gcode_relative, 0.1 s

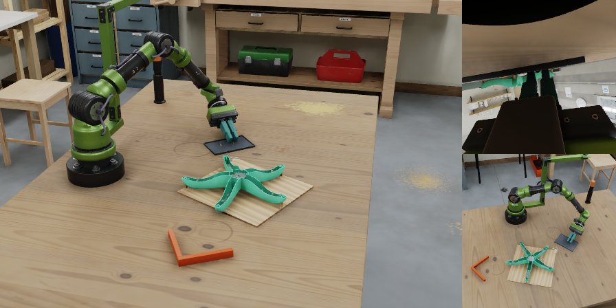R 344 314 23, 55 -67 -50, 78 63 0, 10. Camera 788 -1380 809, -23 87 -44, 97 25 -1

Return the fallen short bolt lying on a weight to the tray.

G91 G1 X0.0 Y0.0 Z-0.8
